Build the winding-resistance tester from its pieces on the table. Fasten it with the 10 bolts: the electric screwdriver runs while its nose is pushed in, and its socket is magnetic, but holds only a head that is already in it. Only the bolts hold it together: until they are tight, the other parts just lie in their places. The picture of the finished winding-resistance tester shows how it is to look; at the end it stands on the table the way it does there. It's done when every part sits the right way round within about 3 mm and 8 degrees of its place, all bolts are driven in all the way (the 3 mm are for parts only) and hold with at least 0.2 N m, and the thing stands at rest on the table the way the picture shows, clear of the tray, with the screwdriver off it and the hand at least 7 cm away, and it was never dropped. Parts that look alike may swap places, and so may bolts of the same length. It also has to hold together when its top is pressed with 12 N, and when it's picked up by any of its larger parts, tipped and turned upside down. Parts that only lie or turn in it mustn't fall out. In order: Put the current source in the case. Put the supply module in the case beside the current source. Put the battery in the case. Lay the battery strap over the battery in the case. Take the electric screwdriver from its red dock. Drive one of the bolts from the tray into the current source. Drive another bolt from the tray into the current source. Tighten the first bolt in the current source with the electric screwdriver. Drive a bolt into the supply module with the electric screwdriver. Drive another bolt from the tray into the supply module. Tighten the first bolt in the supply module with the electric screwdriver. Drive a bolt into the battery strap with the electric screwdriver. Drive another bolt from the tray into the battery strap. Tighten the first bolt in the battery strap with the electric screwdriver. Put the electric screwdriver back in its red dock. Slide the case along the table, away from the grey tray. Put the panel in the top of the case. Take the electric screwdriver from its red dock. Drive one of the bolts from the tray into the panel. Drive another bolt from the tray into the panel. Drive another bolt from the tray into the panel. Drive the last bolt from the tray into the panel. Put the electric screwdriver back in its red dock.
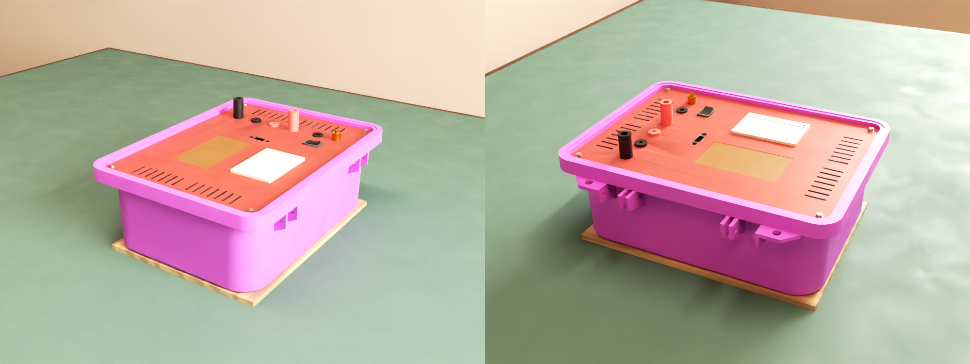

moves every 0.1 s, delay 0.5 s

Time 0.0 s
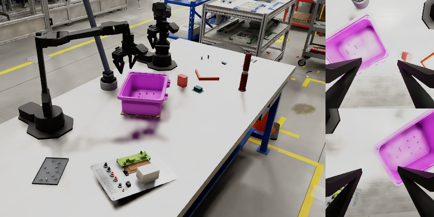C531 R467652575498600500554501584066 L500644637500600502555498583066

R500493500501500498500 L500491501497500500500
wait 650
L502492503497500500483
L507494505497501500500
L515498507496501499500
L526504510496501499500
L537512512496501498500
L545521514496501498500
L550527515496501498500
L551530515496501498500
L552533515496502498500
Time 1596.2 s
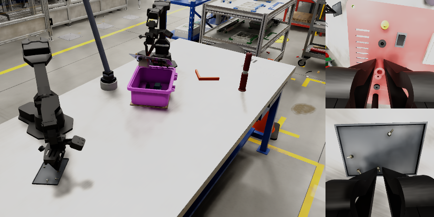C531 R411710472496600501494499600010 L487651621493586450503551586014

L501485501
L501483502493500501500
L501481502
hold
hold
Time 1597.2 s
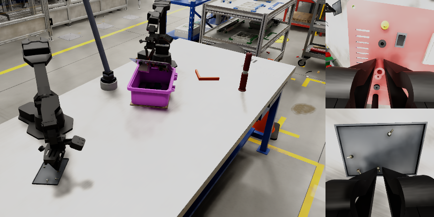C531 R411710472496600501494499600010 L488656620493585447503553585014

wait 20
L503478501
L504478502494500500500
L505479503
L506480504
L508481505
L509485505496499500500
L509490502497498500500
L506492500498498499500
L502491498
L501493496499498499500
L501496494501499498500
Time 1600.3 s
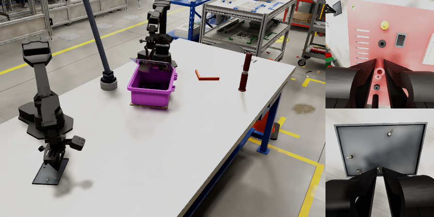C531 R411710473496600501494499600010 L488656621493584447505554584014

L501499492502498498500
L501501491502498498500
L502502490503498498500
L502504489504498498500
L501508489506498498500
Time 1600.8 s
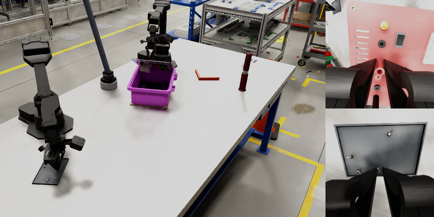C531 R411710473496600501494499600010 L489657621495585447504553584014

L500510489507499498500
L499511489508499499500
L498512489508499499500
L497513490509499499500
L497513492508499499500
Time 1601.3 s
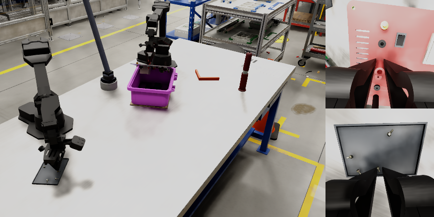C531 R411710473496600501494499600010 L489662619498588453504547588014

L497511493508500499500
L497510495507501499500
L497509495507501499500
L496508496506501499500
L498507496506501499500
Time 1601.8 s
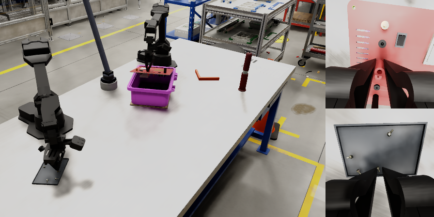C531 R411710473496600501494499600010 L488670616501594466503534594014

L501506497506500499500
L502505497505500500500
L502503497504500500500
L502501497503500500500
L502500497503500500500
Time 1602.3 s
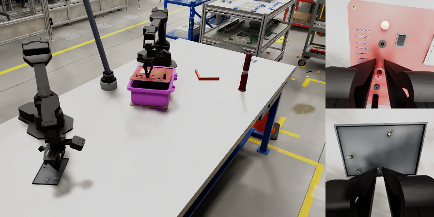C531 R411710473496600501494499600010 L488678614503597478503522597014

L502498497503500500500
L502497498502500500500
L503496498502500500500
L502497498
L502496498501499500500
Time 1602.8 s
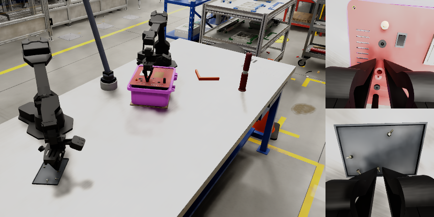C531 R411710473496600501494499600010 L488683613504599487503513599014

L502495498
L502493498500499500500
hold
hold
hold
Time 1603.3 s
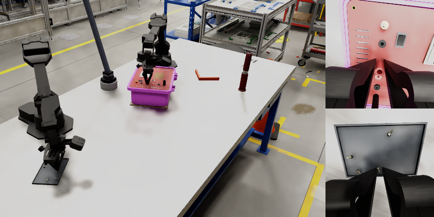C531 R411710473496600501494499600010 L488686613504600492503508600014

hold
hold
hold
hold
hold
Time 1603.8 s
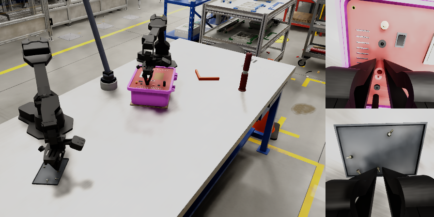C531 R411710473496600501494499600010 L488687613505600494503505600014

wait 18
L502492498
L501493498
L501494498
hold
hold
hold
hold
hold
hold
hold
L501494498498500500516
L501493498
L501492498
L501490500
L501489500
hold
hold
hold
hold
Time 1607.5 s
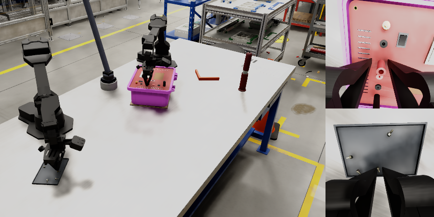C531 R411710473496600501494499600010 L488687613505600494503506600030

hold
hold
hold
hold
hold
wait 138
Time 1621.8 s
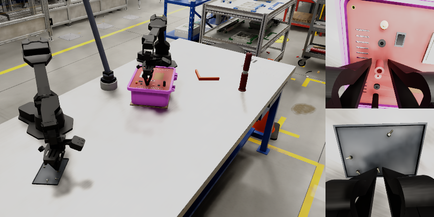C531 R411710473496600501494499600010 L489687614505600495503505600030

hold
hold
hold
hold
hold
hold
hold
hold
hold
hold
hold
hold
L500489497
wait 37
L500487496
L500483496
L499475495498500500500
L500467495
L503453498496499500500
L506439502494499502532
L512431507493498503500
L518423513491497505500
L523419518490497506500
L526420521490496507500
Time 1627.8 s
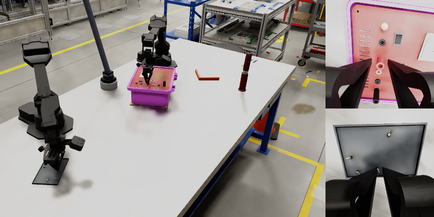C531 R411710473496600501494499600010 L489683613505600496503504600030

L530426524490496508500
L535433527491495510500
L541438529490494512500
L545445530490493513500
L549451528489492515500
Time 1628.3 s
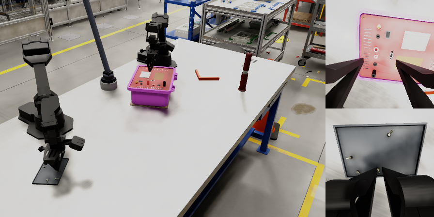C531 R411710473496600501494499600010 L493664617501600494500506600062

L551456526488492515500
L554463525487490516500
L556470524486488517500
L558476522484486517500
L559480520482484517500
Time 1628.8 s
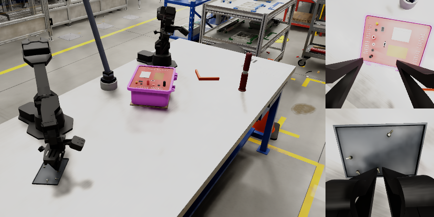C531 R411710473496600501494499600010 L508645625487598486491513599062

L560482520480483516500
L561483520479481515500
L561482521479480514500
L561481522479479512500
L560481524478478511500
